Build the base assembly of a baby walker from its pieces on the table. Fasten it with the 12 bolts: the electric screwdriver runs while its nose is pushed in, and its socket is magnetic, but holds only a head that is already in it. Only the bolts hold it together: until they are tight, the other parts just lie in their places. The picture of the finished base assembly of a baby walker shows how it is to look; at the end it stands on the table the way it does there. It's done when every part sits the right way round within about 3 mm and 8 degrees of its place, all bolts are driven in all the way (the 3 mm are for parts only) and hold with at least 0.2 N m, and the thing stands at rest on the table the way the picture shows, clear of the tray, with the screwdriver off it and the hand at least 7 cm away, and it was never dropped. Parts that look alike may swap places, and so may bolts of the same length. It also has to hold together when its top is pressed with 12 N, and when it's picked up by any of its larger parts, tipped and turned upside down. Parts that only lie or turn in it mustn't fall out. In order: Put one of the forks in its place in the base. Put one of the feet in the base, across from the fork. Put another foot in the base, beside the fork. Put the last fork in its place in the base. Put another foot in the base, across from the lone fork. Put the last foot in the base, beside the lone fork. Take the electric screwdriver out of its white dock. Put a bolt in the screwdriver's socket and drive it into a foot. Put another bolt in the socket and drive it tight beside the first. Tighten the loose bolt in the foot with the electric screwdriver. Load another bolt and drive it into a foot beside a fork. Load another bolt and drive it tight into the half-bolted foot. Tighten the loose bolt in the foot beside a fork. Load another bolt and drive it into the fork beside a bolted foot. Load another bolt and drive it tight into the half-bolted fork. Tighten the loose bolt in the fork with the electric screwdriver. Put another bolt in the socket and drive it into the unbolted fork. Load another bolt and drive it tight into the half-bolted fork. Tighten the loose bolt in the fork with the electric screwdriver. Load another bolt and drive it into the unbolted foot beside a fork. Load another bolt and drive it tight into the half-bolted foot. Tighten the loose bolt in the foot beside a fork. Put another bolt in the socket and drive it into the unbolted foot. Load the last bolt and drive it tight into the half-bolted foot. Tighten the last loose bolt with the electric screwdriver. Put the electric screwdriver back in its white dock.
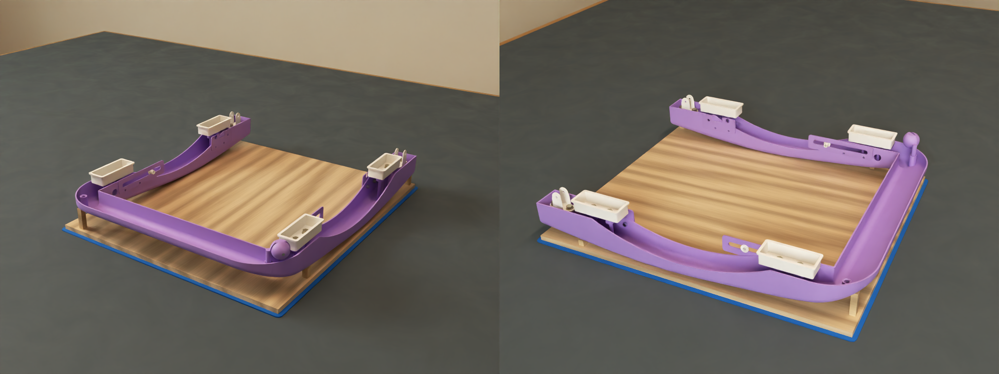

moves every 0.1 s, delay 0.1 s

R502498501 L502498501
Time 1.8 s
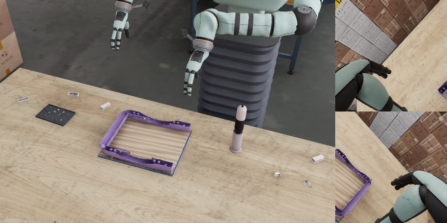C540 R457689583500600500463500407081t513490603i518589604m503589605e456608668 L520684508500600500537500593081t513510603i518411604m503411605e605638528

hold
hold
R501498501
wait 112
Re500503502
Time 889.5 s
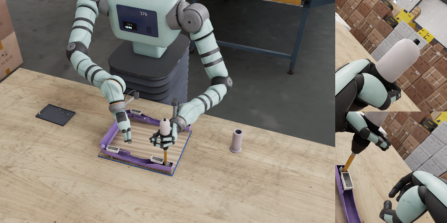C540 R466748507515598489519487403002t515529591i515551592m505536562e409707594 L489735493408498460460497592000t513468602i517463603m503464601e559745593

L500497501
hold
L500498501
hold
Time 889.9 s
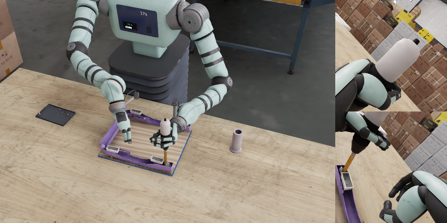C540 R466748507515598489519486403002t515529591i515551592m505536562e409707594 L489735493408498460460497592000t513468602i517463603m503464601e560745593

hold
L500497502
hold
hold
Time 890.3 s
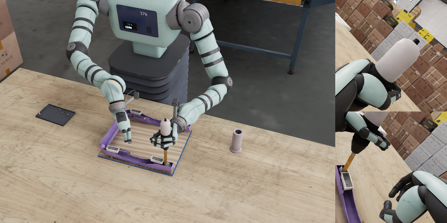C540 R466748507515598489519487403002t515529591i515551592m505536562e409707594 L490735493408498460460497592000t513468602i517463603m503464601e560745593

hold
hold
hold
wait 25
L499499501
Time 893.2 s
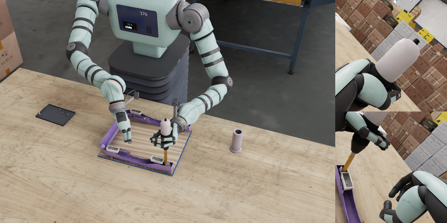C540 R466748507515598489519486403002t515529591i515551592m505536562e409707594 L490735493408498460460497592000t513468602i517463603m503464601e560745593

L498501501
hold
L500499502
Li498521487
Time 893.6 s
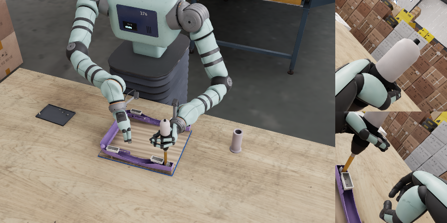C540 R466748507515598489519486403002t515529591i515551592m505536562e409707594 L489735493408498460460497592000t513468602i517463603m503464601e559745593

hold
L500498501i498521486
hold
hold
hold
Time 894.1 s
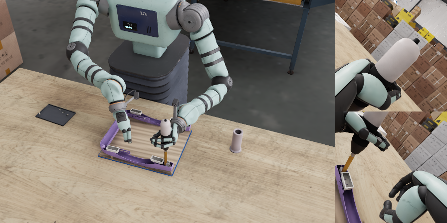C540 R466748507515598489519486403002t515529591i515551592m505536562e409707594 L490735493408498460460497592000t513468602i517463603m503464601e560745593

hold
hold
hold
hold
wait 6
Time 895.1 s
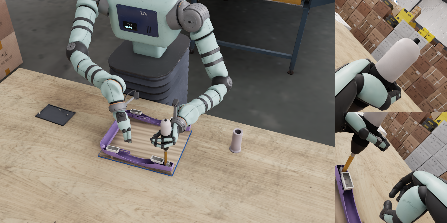C540 R466748507515598489519486403002t515529591i515551592m505536562e409707594 L490735493408498460460497592000t513468602i517463603m503464601e560745593

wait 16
Lt506483493
hold
hold
hold
hold
hold
hold
hold
hold
hold
hold
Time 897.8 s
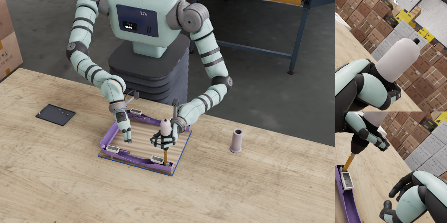C540 R466748507515598489519486403002t515529591i515551592m505536562e409707594 L490735493408498460460497592000t513468602i517463603m503464601e560745593

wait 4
R499498502500499500500
R497498503500498500500 L500499502
R494498507500495500500
R490499511500491501500 L499500501
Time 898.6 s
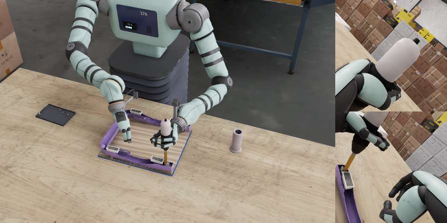C540 R465748508515598490521487403002t515529591i515551592m505536562e408707594 L490735493408498460460497592000t513468602i517463603m503464601e560745593

R487500514500487501500 L499502501499500501500
R484501516501483500500 L500502501
R482500517501481500500 L500502501
R481500517501481500500 L500502501500500501500
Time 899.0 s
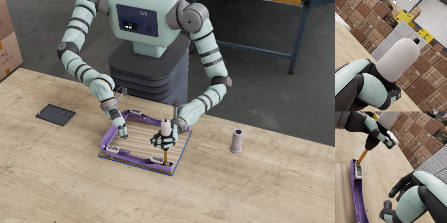C540 R460749514516599493542487410002t515529591i515551592m505536562e399709596 L490736493408498460460498592000t513468602i517463603m503464601e559745594

R481500517501481500500
R481500518501481500500 L500501501
R481501518501481500500
R481501518501481500500 L500502501
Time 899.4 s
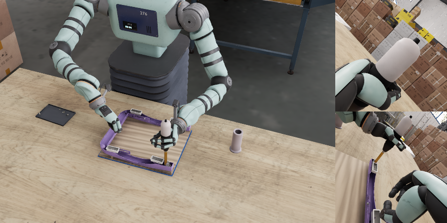C540 R451749522516599498565488425002t515529591i515551592m505536562e390710600 L490736494408498460460497592000t513468602i517463603m503464601e559745594

R481502518501482500500
R482504518501481501500
R482505518502481501500 L500501501
R483505518502481500500
